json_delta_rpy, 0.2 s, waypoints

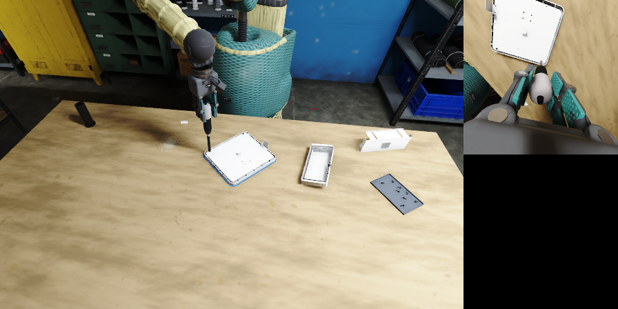R 593 180 214, 0 0 -100, 93 -35 0, 33. Base. Camera 1134 634 750, -57 -37 -73, -54 84 -1

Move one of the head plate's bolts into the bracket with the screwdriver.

{"arm": {"position": {"x": -1.5, "y": -0.1, "z": 0.1}, "rotation": {"roll": 0.1, "pitch": 0.0, "yaw": -0.1}, "grip": 0.00}}
